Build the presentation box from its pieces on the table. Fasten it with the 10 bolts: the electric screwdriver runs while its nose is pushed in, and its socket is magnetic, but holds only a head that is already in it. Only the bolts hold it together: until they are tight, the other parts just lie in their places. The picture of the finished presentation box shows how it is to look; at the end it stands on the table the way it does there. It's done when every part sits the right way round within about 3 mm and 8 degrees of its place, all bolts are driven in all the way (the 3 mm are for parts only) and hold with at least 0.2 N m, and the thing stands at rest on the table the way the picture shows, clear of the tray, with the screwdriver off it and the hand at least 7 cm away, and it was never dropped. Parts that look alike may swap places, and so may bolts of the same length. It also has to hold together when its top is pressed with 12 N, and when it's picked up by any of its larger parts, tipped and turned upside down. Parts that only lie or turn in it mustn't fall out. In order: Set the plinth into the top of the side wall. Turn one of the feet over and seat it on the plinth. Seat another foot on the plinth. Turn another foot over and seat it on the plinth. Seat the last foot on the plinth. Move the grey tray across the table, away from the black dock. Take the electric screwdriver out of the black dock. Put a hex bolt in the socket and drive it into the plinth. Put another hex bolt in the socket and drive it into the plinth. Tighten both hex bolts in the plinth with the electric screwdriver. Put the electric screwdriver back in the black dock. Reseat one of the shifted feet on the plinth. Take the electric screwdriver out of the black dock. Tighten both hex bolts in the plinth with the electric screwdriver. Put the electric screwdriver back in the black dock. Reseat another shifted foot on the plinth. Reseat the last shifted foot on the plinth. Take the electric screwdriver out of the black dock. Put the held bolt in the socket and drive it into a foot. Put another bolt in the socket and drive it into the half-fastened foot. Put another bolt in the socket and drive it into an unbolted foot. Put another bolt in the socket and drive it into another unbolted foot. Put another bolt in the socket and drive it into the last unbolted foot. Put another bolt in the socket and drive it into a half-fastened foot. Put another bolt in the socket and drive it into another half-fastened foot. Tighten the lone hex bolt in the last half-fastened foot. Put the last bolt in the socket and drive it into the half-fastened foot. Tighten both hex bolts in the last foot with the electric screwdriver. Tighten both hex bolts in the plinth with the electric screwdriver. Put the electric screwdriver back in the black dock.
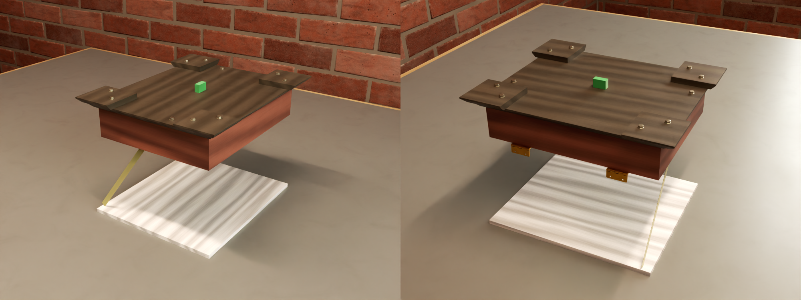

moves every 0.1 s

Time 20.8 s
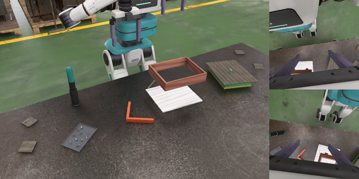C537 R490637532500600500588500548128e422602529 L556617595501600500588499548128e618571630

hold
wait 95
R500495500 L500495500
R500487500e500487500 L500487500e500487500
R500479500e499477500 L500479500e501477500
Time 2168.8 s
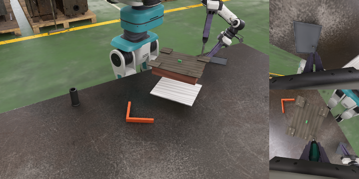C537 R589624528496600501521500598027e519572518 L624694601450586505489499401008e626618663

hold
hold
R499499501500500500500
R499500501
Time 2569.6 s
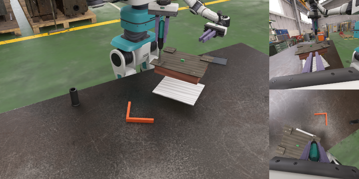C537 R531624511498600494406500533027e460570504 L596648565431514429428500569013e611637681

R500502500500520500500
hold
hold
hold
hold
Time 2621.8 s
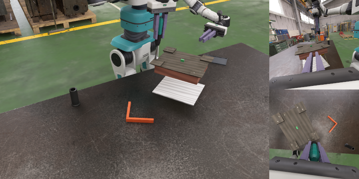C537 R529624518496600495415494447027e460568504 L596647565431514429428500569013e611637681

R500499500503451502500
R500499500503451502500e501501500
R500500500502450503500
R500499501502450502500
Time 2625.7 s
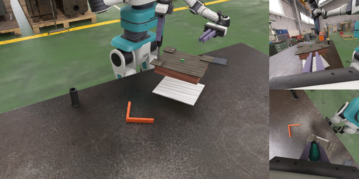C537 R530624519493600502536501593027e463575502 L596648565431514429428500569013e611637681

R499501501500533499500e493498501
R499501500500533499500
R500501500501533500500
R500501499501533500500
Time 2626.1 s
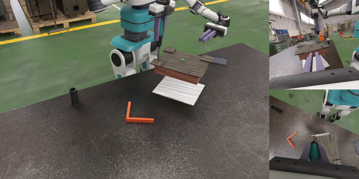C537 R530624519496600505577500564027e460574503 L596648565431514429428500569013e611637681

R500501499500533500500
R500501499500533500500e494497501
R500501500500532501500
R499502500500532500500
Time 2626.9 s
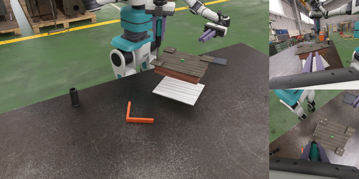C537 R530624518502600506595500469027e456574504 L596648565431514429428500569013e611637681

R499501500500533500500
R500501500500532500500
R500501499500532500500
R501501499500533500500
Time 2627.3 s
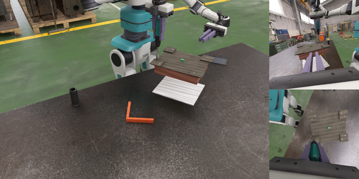C537 R530624518505600504568500427027e453573505 L596648565431514429428500569013e611637681

R501501500500533500500
R501501500500533500500
R500502501500533499500e497496501
R500502501500532499500
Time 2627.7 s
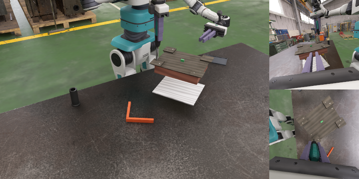C537 R530625518507600501524499403027e453572505 L596648565431514429428500569013e611637681

R500501501500532500500
R500501500501533500500
R500501500501533500500
R500501499500533500500
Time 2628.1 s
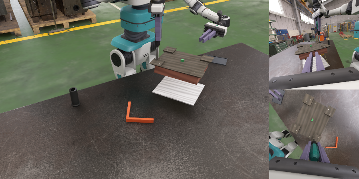C537 R529624518506600498474500403027e453571505 L596648565431514429428500569013e611637681

R500501499500532500500e502495501
R501501499500532500500
R502501500499533500500
R502501500499533500500
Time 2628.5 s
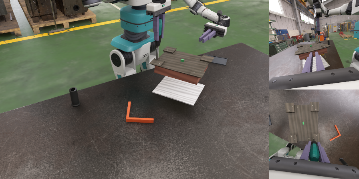C537 R529624518504600495430500428027e455569505 L596648565431514429428500569013e611637682

R501501500500533499500
R500501501500533499500
R500501501500532500500e504494500
R500501501500532500500
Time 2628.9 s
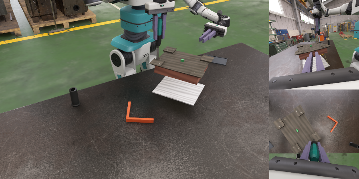C537 R530624519502600493404500471027e456568505 L596647565431514429428500569013e611637681

R499501500501533500500
R498502500501533500500
R499502500500533500500
R500501500500532501500
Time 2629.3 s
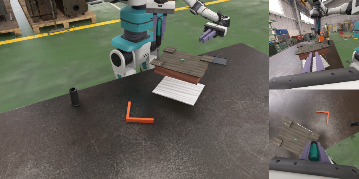C537 R529625519499600493402501521027e458566505 L596648565431514429428500569013e611637681

R500501500501522501500e504495500
R500502500501509500500
hold
hold
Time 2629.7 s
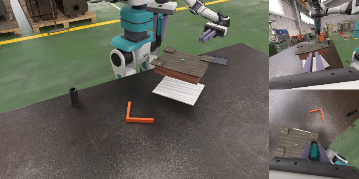C537 R529625519497600493409500541027e459565505 L596648565431514429428500569013e611637681

hold
R500501501
R500500501
R500499500
R500497500500496500500
R500496500500490501500
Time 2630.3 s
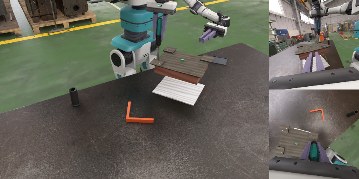C537 R529624519497600494407500537027e459565505 L596648565431514429428500569013e611637681

R500496500501476502500
R500498500502463502500
R501499499502456503500
R500499500502453503500e502501499
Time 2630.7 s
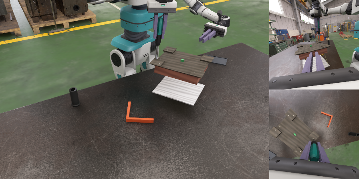C537 R529623518496600495402495480027e460566504 L596648565431514429428500569013e611637681

R501499501502451503500
R500499501502451502500
R500500500503451502500
R500500500503451503500e501502499
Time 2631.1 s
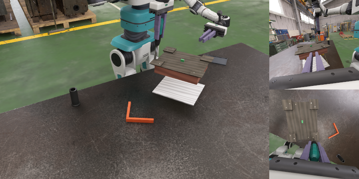C537 R529624518496600496442494418027e460568504 L596648565431514429428500569013e611637681

R500499500503451503500
R501498500503451502500
R501499500503451502500
R500500500502451502500e501502499
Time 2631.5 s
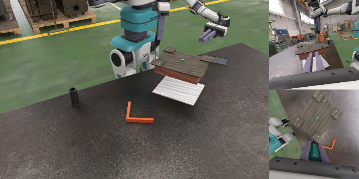C537 R530623518495600497514497401027e461570504 L596648565431514429428500569013e611637681

R500500500503451502500
R500499500503451502500
R500499500503450502500
R500500501503450502500e500501500
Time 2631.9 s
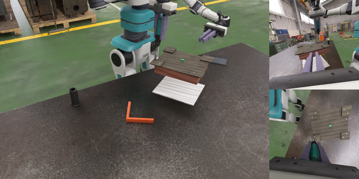C537 R530624518495600497579502438027e462571503 L596648565431514429428500569013e611637681

R500500501503451502500
R500498500503451501500
R500499500504451501500
R499499500504451502500e501502499
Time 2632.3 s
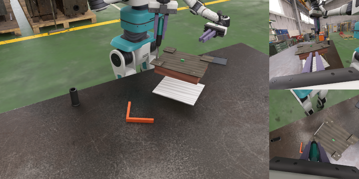C537 R530624519494600499599506509027e462573503 L596648565431514429428500569013e611637682

R500499500503451501500
R500499500503451501500
R499500501504451501500
R500499501504451501500e501502499
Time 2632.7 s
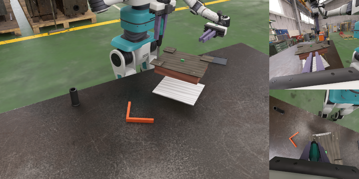C537 R530624519494600500566504575027e463574503 L596648565431514429428500569013e611637682

R500499500503452501500
R500499500503455500500
R500500500503466500500
R500500500502479500500
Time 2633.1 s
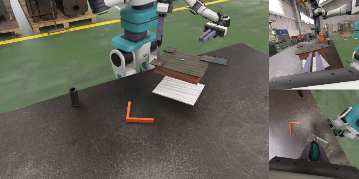C537 R530624519493600501514500599027e463576502 L596648565431514429428500569013e611637681

R500499500501490500500
R499499500500497500500
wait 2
R500500500
R501500500
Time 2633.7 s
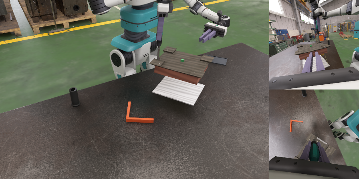C537 R530624519493600500508500600027e463576502 L596648565431514429428500569013e611637681

hold
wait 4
R500500500
R500501500
R500502501500505500500
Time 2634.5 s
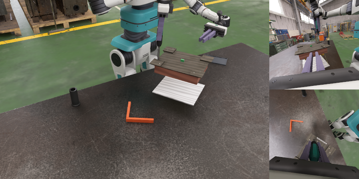C537 R530624519493600500508500600027e464576502 L596648565431514429428500569013e611637681

R501502501500518500500e498497501
R501502502500528500500
R501501501500532500500
R500501501501533499500
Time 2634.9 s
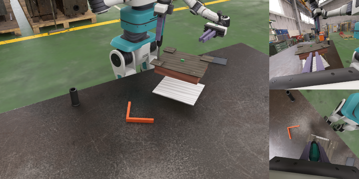C537 R530624519493600502543501590027e463575502 L596648565431514429428500569013e611637682

R499502500501534499500
R499502500500534500500
R499502500500533501500e494497501
R499502500500533500500
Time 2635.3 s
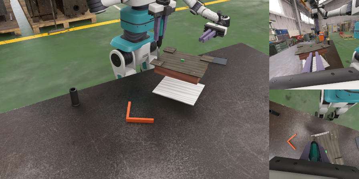C537 R530625519496600505582500558027e460575503 L596648565431514429428500569013e611637682

R499502500500533500500
R500502500501533500500
R500501500501533501500
R500501500501534501500
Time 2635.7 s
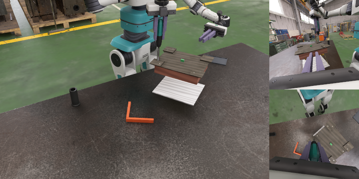C537 R530624519500600506599500511027e458575503 L596648565431514429428500569013e611637682

R499502501500534500500
R499502501500533500500e492497501
R499502501501533500500
R499502500501533500500
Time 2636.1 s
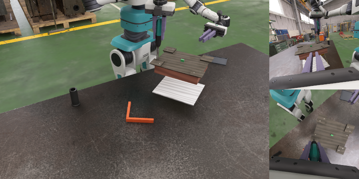C537 R530624519503600506592499461027e455574504 L596647565431514429428500569013e611636681

R499501500501533500500
R499501500500533500500
R500501500500533501500
R501501500501533501500
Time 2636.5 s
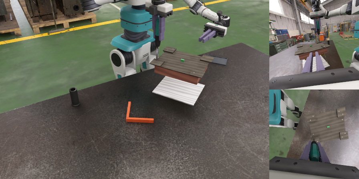C537 R530624519506600504562499421027e454574504 L596648565431514429428500569013e611637681

R501502500500533500500e498496501
R501502501500533500500
R501501501500533500500
R500501501500533500500
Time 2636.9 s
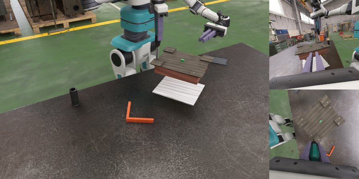C537 R530624519506600501516500401027e454573505 L596648565431514429428500569013e611637681

R500502501500533499500
R500502500500533499500
R499501500501533500500e500495501
R500501499501533500500
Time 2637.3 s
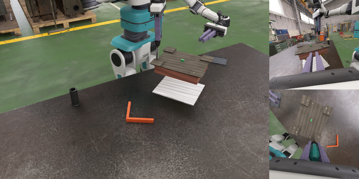C537 R530624519507600497466500406027e453571505 L596648565431514429428500569013e611637681

R500501499500533500500
R500501500500533500500
R500502500500533500500
R500502501500533501500
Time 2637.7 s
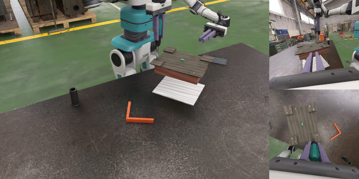C537 R530624519505600494425500434027e455570505 L596648565431514429428500569013e611637681

R501502501501533501500
R501501501501533500500e505494500
R500501501500533500500
R499501501500533500500
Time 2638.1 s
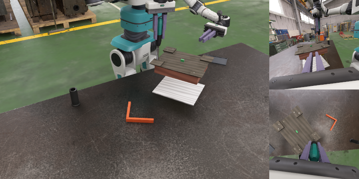C537 R530624519501600493402500479027e458568504 L596648565431514429428500569013e611637681

R499502500500533500500
R499502500501533500500
R499502500501533500500
R500502500500528500500e503496501
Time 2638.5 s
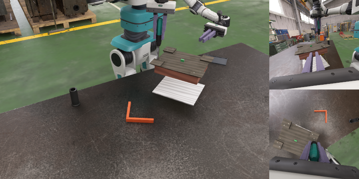C537 R529625519498600493404500529027e459567504 L596648565431514429428500569013e611637681

R500502500500515500500
hold
hold
hold
hold
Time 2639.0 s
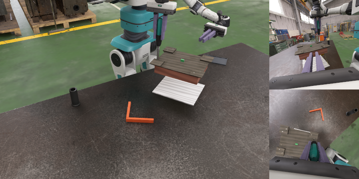C537 R529625519497600493409500542027e460566505 L596648565431514429428500569013e611637682

hold
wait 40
R499500500
R499497500
R500494500
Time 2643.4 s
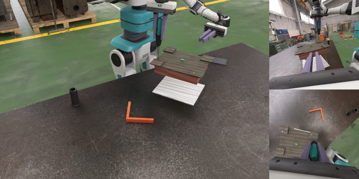C537 R529624519497600493409500542027e459566505 L596648565431514429428500569013e611637682

R501492500500498500500
R501494501501492501500
R501497500501481502500
R501499499501467502500
